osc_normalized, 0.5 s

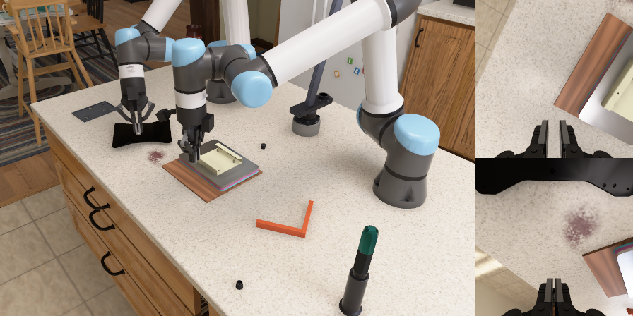R 553 -225 117, 23 43 -87, -88 48 0, 2. L 542 69 165, 0 0 -100, -86 -50 0, 12. Camera 1036 817 761, -54 -62 -57, -76 65 1

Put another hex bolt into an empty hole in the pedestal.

[0.071, 0.515, 0.055, 0.260, -0.084, 0.496, 0.99, -0.003, -0.006, -0.017, 0.000, 0.000, 0.000, 0.72]
